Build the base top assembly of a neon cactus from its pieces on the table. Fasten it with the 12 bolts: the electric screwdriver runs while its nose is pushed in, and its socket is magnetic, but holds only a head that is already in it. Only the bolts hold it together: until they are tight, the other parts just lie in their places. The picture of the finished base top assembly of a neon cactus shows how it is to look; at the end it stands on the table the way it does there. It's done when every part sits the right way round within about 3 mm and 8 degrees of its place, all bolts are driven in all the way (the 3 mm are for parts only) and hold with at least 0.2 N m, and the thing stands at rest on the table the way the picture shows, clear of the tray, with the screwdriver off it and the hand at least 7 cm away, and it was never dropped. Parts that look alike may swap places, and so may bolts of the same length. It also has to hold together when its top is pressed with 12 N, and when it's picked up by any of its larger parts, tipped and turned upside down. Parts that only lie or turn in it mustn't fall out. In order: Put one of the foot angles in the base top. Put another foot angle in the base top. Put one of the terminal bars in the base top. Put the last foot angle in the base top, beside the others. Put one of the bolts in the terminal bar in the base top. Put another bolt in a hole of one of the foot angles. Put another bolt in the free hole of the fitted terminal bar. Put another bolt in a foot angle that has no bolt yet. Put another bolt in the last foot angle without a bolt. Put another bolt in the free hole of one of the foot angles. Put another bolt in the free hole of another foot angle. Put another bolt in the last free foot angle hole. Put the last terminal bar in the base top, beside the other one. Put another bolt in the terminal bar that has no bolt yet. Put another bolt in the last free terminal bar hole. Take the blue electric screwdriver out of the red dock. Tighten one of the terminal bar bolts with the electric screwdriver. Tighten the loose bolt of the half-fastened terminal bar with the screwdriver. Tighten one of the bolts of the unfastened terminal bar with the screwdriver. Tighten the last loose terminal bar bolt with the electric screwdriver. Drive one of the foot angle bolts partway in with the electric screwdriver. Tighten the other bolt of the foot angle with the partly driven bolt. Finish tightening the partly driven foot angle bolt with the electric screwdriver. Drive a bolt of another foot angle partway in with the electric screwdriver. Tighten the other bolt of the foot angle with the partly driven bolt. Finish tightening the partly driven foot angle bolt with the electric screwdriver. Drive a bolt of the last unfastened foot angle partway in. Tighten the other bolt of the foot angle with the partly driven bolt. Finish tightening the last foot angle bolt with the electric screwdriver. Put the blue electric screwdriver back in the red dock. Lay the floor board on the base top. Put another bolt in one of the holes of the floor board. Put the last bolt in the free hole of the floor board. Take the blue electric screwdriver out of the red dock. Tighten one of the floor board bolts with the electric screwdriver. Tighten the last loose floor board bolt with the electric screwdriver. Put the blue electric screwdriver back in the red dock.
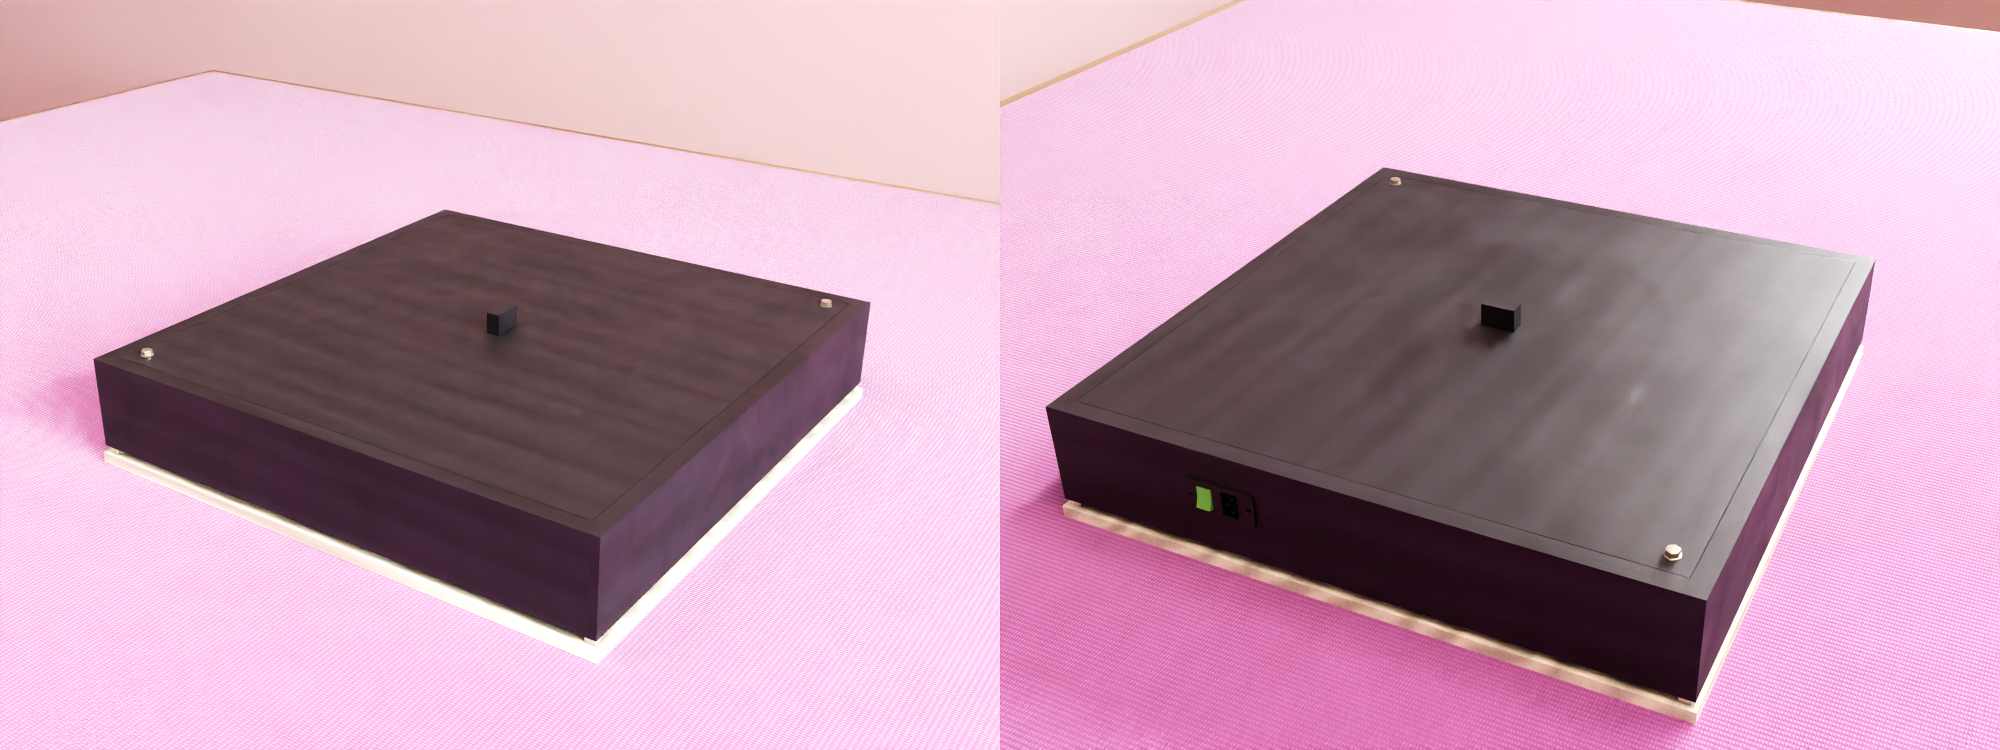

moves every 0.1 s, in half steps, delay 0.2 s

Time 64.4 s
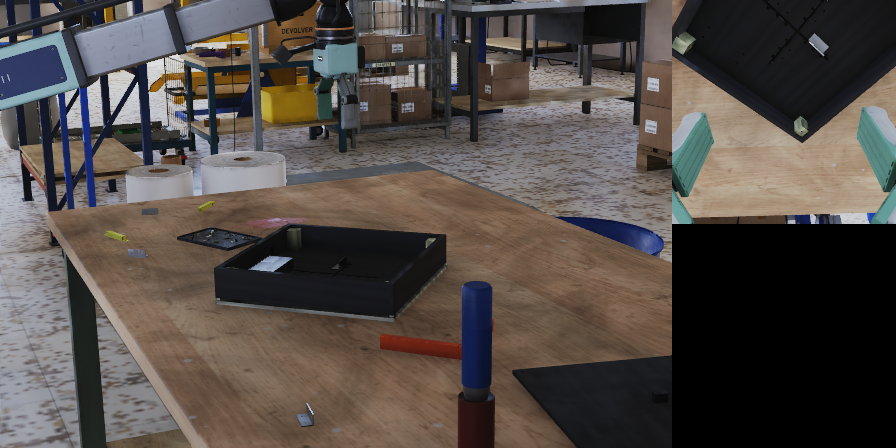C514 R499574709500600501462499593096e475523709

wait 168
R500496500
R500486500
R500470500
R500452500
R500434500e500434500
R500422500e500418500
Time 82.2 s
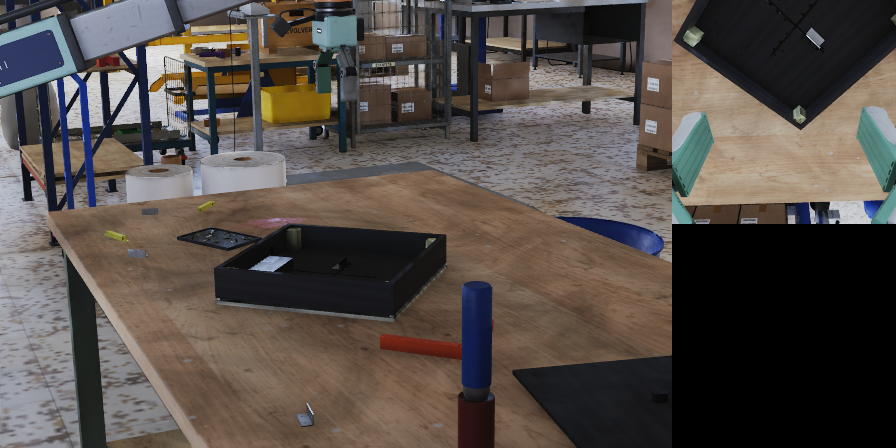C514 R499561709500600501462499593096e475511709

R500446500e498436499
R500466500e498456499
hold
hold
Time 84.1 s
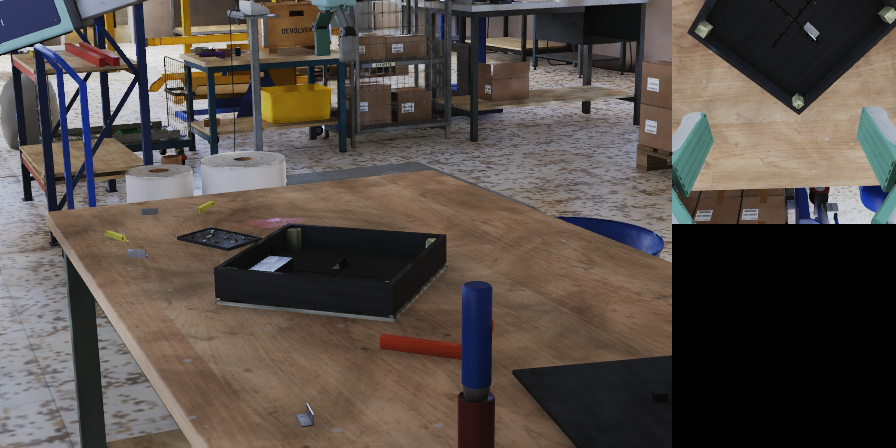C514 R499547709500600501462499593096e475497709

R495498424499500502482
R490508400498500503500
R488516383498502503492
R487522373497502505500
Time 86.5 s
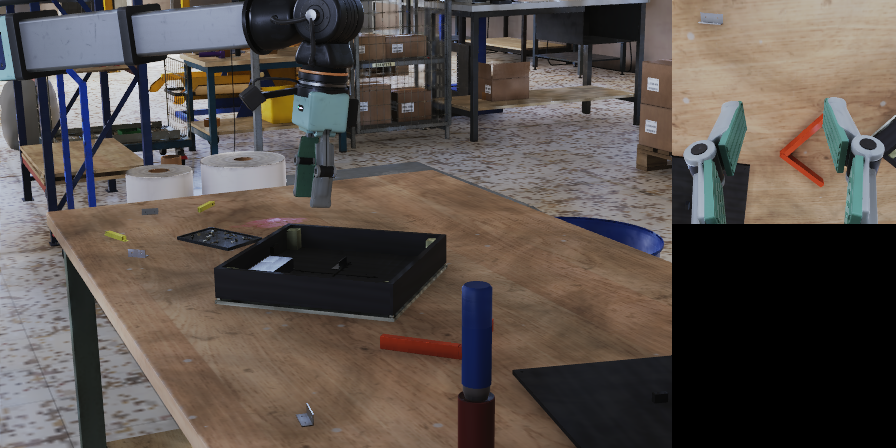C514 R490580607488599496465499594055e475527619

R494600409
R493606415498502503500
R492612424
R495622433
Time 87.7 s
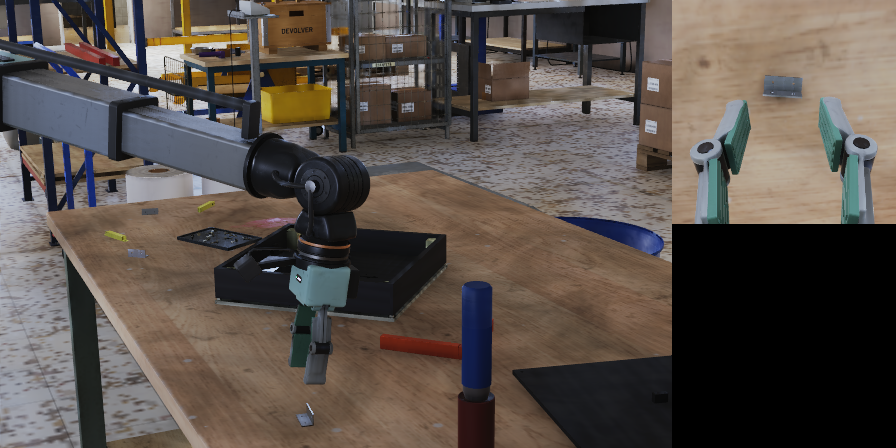C514 R488628575484599495466499594049e477568592

hold
R500508500
hold
hold
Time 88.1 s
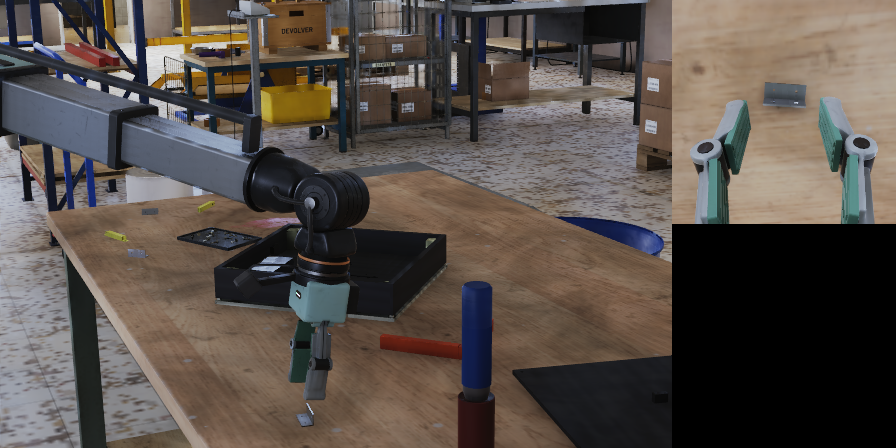C514 R488632574484599495466499594049e477572592

hold
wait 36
R498502499501502494500
R498504499504502489500
R496508500507506479500
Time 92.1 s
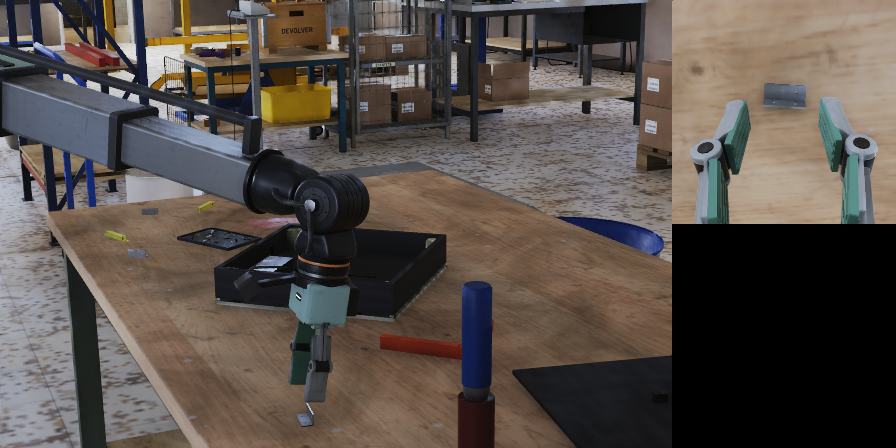C514 R488632574484599495466499594049e477572592

R496512500511506469500
R494512499512508463500
R494512499511510460500
R494510499512510459500
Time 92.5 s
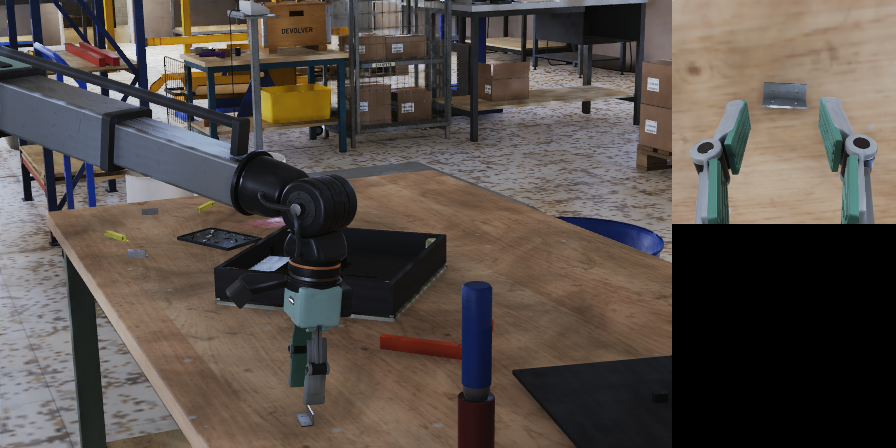C514 R488633574493600498468499595049e472573591

R496510500512510459500
R494512499512508459500
R494512499511508460500
R494514499509506459500
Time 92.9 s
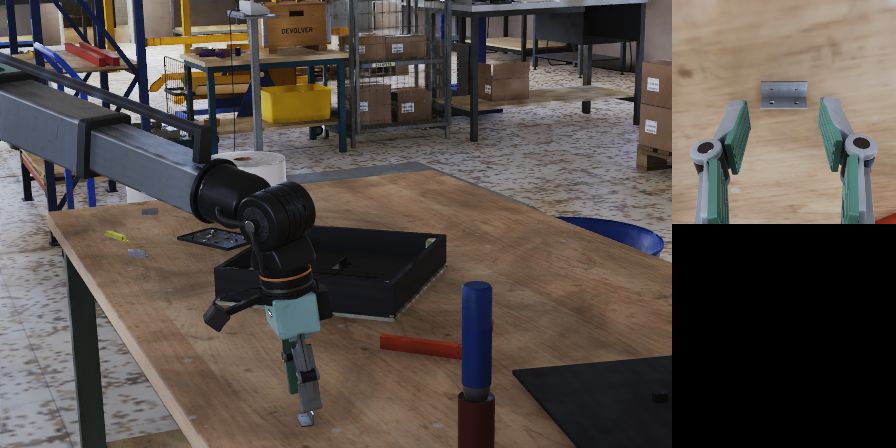C514 R487635574514599504472500596049e460574588

R494514499509504459500
R496514500510502458500
R497514498509500459500
R497514498509500464500
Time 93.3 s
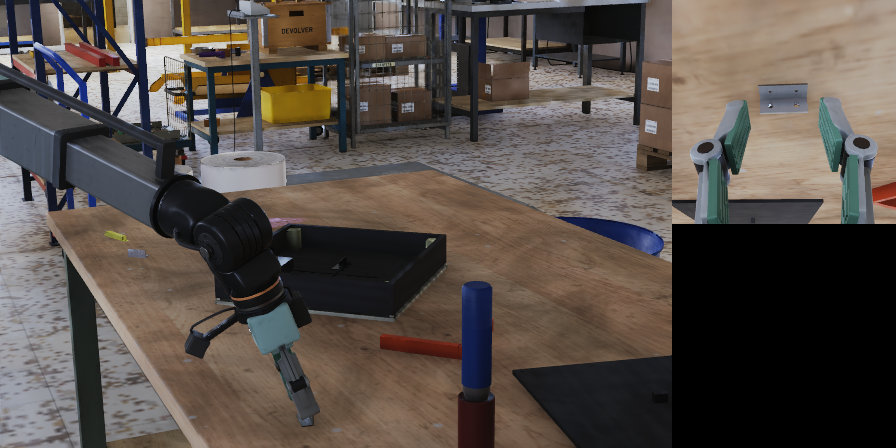C514 R486637574535593509476500597049e448579586

R497512498507500472500
hold
R498506499503500490500
hold
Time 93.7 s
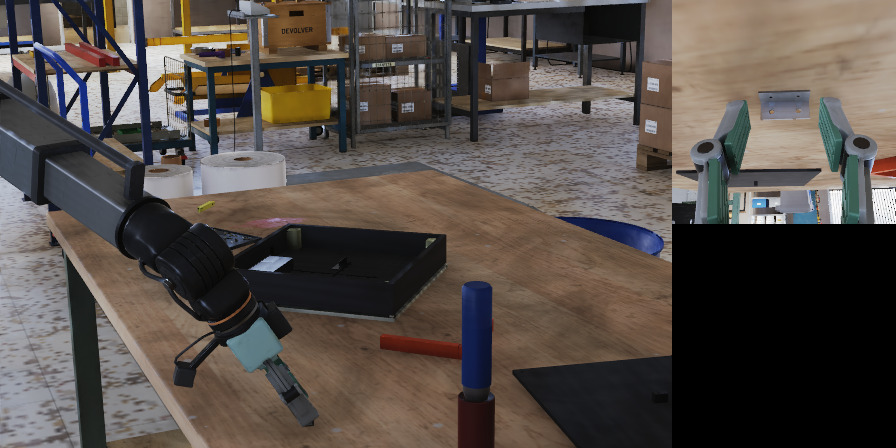C514 R485639574553584513476500597049e439585584

hold
hold
hold
hold
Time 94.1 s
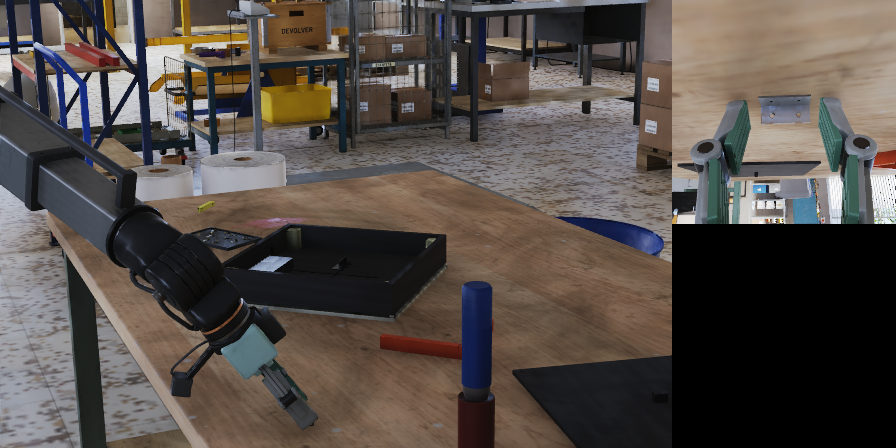C514 R485640574556582514476500597049e437587584

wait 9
R500500500500500500460
R500500500500500500460
R500500500500500500460
hold
R500502500500500500490
R502500501500500500490
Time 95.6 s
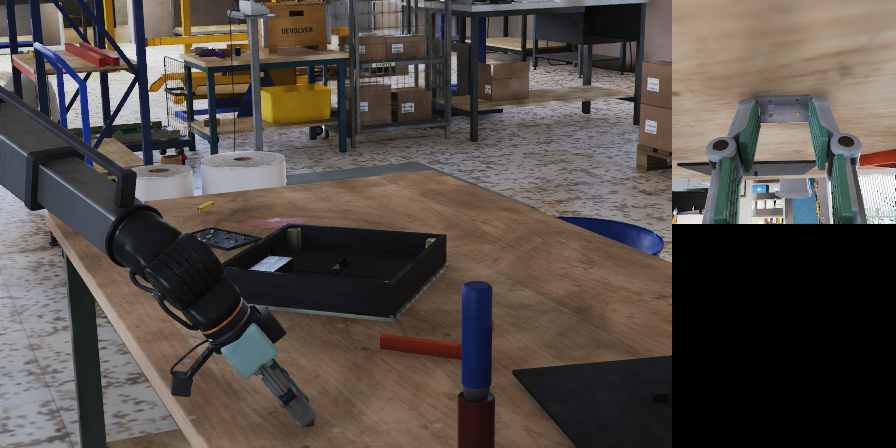C514 R485640574556582514476500597035e437587584

R502500501500500500490
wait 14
R500500500499500502500
R500500500498500508500
R503498499496500516500
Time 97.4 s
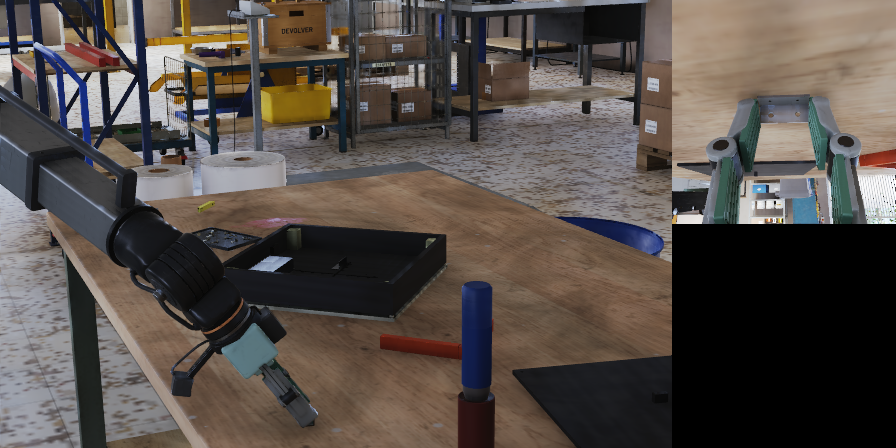C514 R485640574556582514476500597035e437587584

R504496500492500526500
R506496501492500535500
R508496502489500540500
R510496503490500542500
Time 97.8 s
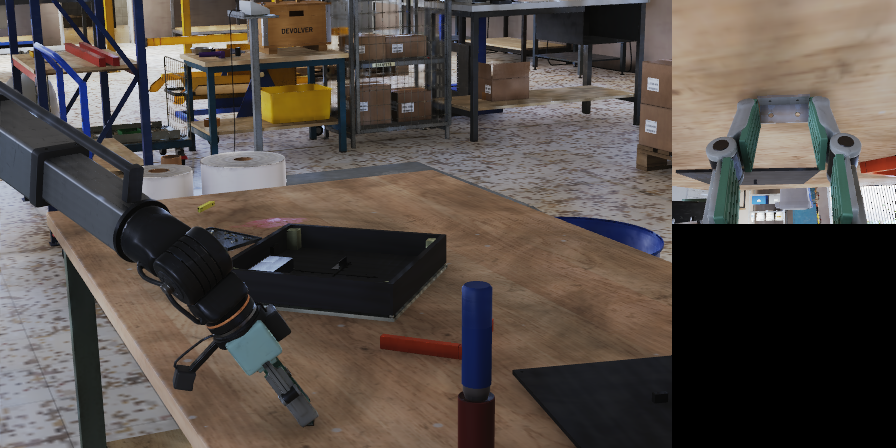C514 R485640574551585513476500597035e440585584

R511496501489500544500
R511496501489500544500
R511496501488500546500
R510498503489500544500
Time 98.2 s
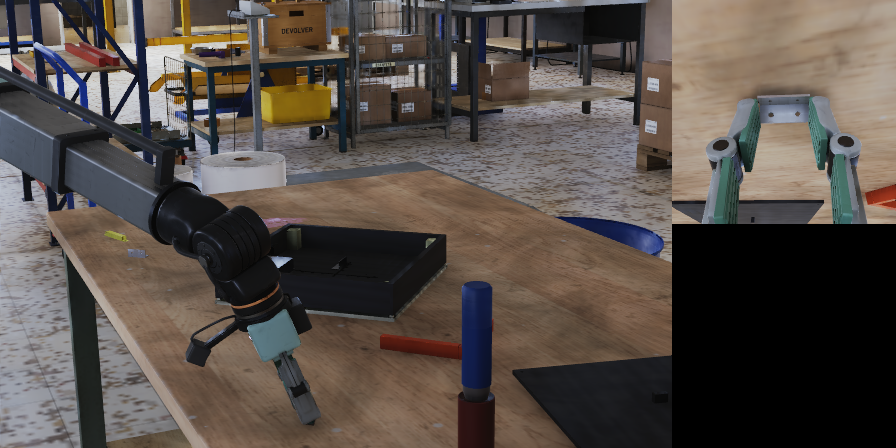C514 R487639574532595508476500597035e451580587

R510498503489500544500
R510500503489500544500
R511500501488500546500
R511502501488500546500
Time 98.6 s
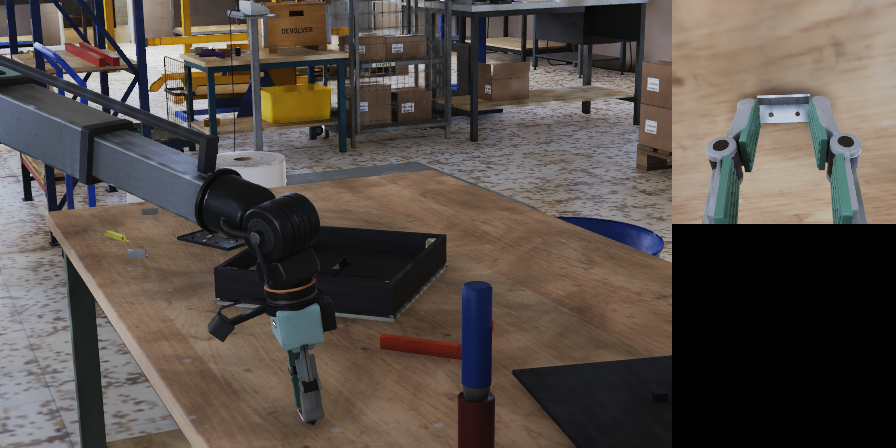C514 R488639575509600502476500597035e464577589

R511502501488500546500
R511502501489500544500
R510504503489500544500
R510504503489500544500
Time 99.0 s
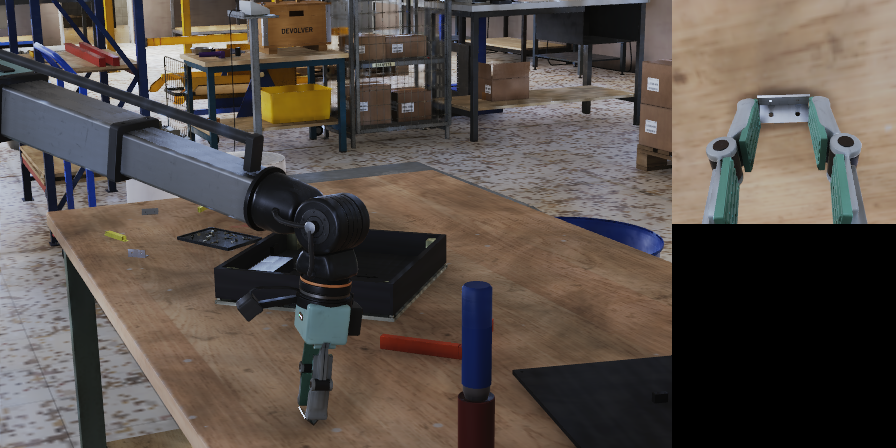C514 R490639575484599496475500597035e479578592

R510506503489500544500
R510506503490500542500
R508506502491500536500
R506506501493500528500
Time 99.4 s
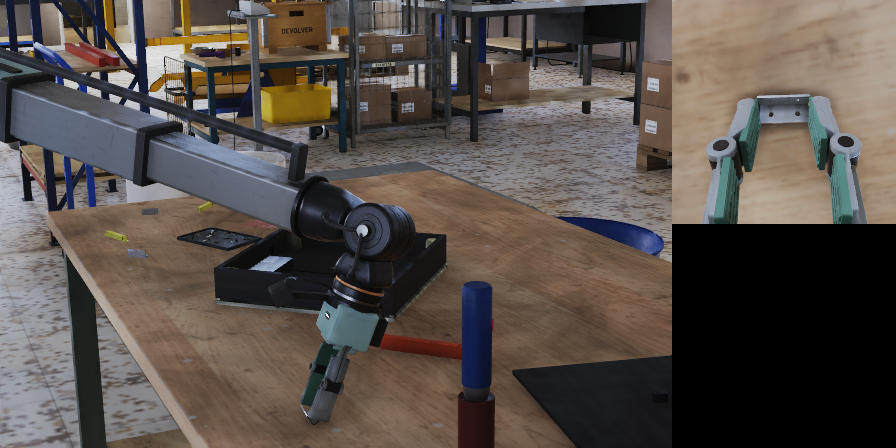C514 R491639575462592490475500597035e492582595

R504504500496500519500
R503504499497500510515
hold
R500502500500500500500
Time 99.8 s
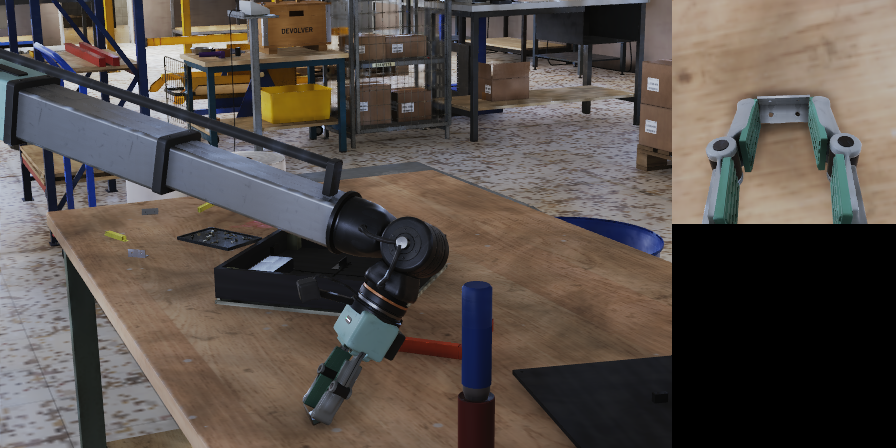C514 R492640576447584487475500597035e502588596

hold
hold
R500500500
hold
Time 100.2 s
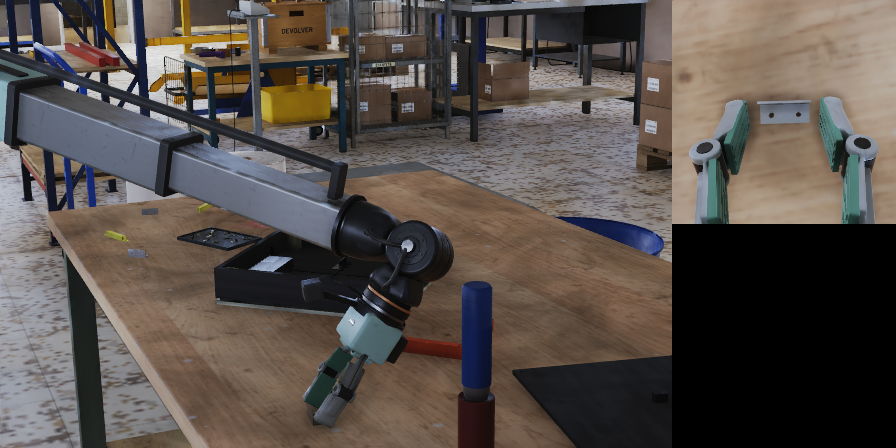C514 R492640575445582486475500597050e503588596

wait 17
R500500500499500497500
R500498500502500492500
R498496499504500484500
R497496501507500476500
R496498500509500468500
